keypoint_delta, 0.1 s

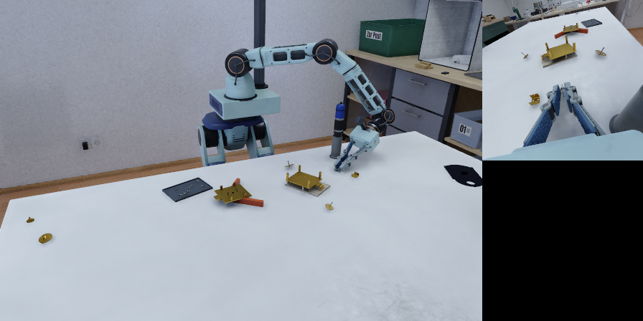R 374 642 1304, -68 47 -55, -65 -4 76, 13. Base. Camera 663, 0 43 90, 100 1 0

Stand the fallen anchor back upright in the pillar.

R500504500497500503503500497 B500500500
